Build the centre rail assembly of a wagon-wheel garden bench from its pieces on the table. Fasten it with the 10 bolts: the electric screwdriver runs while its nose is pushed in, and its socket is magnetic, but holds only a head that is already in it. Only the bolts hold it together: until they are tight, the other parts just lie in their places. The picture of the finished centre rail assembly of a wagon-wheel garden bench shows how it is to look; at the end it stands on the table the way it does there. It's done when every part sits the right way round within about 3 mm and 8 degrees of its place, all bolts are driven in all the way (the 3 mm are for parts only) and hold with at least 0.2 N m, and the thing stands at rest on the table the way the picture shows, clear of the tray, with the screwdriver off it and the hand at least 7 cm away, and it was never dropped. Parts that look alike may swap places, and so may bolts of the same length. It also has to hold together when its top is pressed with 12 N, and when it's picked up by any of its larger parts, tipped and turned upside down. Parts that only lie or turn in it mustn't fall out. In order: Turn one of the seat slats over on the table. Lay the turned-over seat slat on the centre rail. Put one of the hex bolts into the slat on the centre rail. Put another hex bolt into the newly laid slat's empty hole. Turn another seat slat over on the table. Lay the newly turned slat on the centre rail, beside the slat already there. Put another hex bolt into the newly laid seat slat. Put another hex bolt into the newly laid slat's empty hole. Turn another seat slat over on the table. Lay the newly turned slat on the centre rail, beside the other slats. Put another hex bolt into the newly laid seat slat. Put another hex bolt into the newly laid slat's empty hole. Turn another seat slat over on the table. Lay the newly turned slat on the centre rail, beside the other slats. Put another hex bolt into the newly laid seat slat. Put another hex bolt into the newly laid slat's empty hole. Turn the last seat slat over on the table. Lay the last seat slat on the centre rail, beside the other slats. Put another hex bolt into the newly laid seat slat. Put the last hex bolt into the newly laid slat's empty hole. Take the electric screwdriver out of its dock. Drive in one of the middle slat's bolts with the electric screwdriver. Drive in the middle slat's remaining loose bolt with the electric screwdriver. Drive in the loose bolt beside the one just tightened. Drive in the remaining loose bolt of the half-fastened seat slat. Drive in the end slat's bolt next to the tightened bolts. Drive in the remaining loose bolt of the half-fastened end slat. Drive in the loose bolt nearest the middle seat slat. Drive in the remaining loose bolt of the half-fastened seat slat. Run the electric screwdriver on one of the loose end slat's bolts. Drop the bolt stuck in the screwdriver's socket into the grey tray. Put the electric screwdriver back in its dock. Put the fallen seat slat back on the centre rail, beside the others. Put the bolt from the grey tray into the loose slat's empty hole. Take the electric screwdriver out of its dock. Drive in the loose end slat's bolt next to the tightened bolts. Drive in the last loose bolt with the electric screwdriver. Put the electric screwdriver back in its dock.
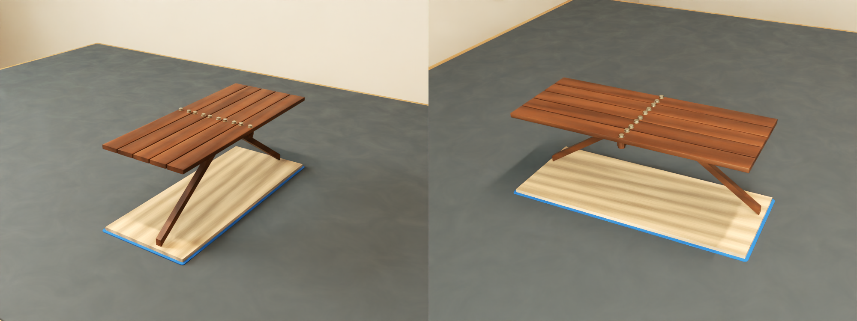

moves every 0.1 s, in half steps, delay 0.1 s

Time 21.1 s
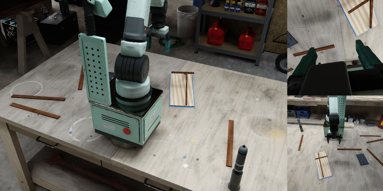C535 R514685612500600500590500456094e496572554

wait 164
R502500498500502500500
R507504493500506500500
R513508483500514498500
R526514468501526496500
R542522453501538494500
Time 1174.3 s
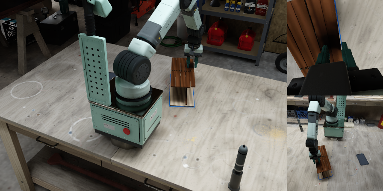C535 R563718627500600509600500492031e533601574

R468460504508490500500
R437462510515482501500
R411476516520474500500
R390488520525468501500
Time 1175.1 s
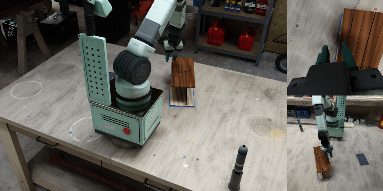C535 R526710633490594532596501529031e528589565

R384514511507468505540
R383518509503468504540
R385518508500468500540
R385520506496466499540
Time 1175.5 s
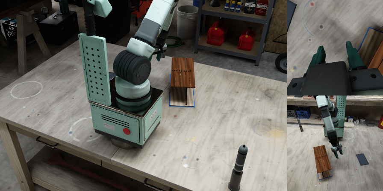C535 R505713634481593532588501547058e525591569

R385522508493468497529
R383524509491470496500
R385526508490470492500
R390526510487468486500
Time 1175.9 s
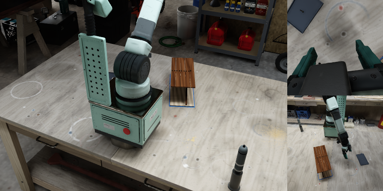C535 R481718636478595523575502566094e512593579

R394524513487470484500
R394526513486470480500
R396532510485472476500
R412530509487476476500
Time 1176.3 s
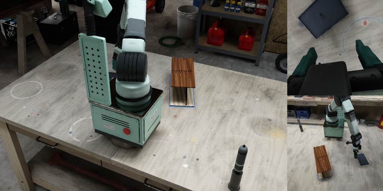C535 R457724638488599507557501582094e483600591

R424526509490478480500
R450518506493486485500
R468512502494490491500
R484506501
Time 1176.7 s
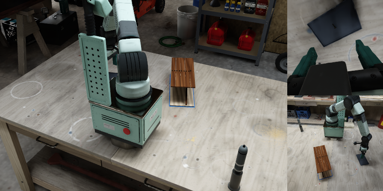C535 R445729639499600500547500588094e469606593

R494502501500498498500
hold
hold
hold
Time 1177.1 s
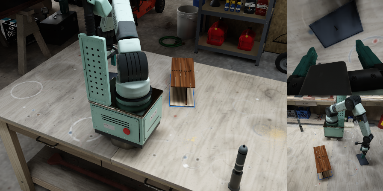C535 R444729639500600500546500589094e468607594

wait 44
R498502502
R496506503500494500500
R491512504500488500500
R481522508500478500500
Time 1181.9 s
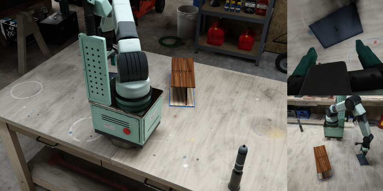C535 R443730640500600500544500590094e468607594

R472534514500470498460
R466544515500460498460
R466544515500458498460
R474542511500462498460
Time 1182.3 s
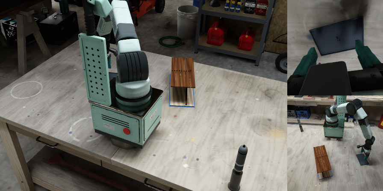C535 R437737642501600500521500598085e465615597

R479534508500470498460
R486524503500478498460
R490514502502488500461
hold
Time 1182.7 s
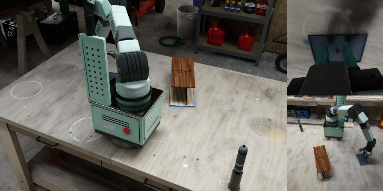C535 R433743644503600500501500600027e463623600

R500502500500498500500
hold
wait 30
R502500502
R506500501
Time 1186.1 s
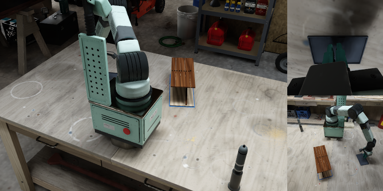C535 R433744644503600500500500600009e462623600

R510502500
R512502500
R513502502
R513502502
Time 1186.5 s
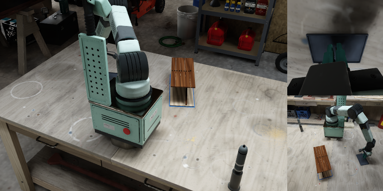C535 R435744644503600500500500600009e463623601

R512504500
R512504498
R512504498500498500500
R510502500
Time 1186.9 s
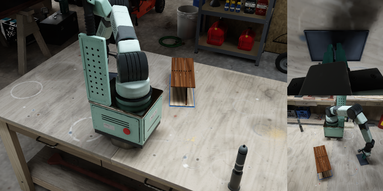C535 R437745644503600500500500600009e465623601

R510502500
R510502500
R511502502
R511502502
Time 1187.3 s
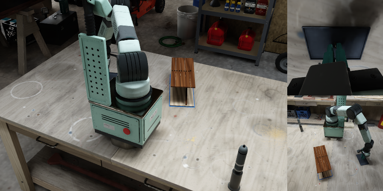C535 R440745644503600500499500600009e466623601

R510504500
R510506498
R508508498
R506510501
